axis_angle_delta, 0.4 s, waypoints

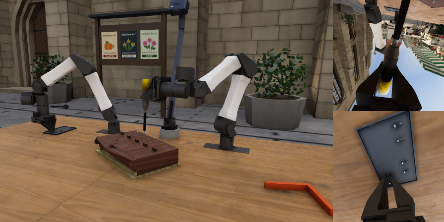R 185 -612 15, 0 0 -100, 9 100 0, 14. L 215 -32 230, -12 -99 4, 99 -11 4, 29. Camera 1119 433 368, -91 -37 -19, -38 93 1

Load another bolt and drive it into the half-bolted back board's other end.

right position: 0.0 0.2 0.7; rotation: -0.09 -0.05 -0.99 10.5; gripper: 1.3
left rotation: -0.63 0.18 0.76 0.1; gripper: 2.4
